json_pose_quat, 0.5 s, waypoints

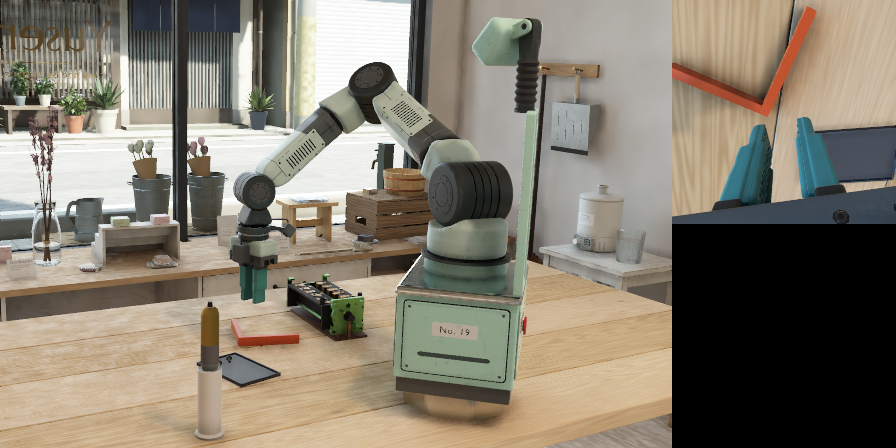R 449 -136 115, 0 0 -100, -90 44 0, 24. Camera -153 1513 623, 25 -95 -20, -97 -26 3
{"arm": {"position": [0.449, -0.136, 0.115], "rotation": [0.001, 0.529, -0.848, -0.001], "gripper": 0.024}}

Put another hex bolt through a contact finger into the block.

{"arm": {"position": [0.464, -0.095, 0.090], "rotation": [0.002, 0.763, -0.647, -0.002]}}
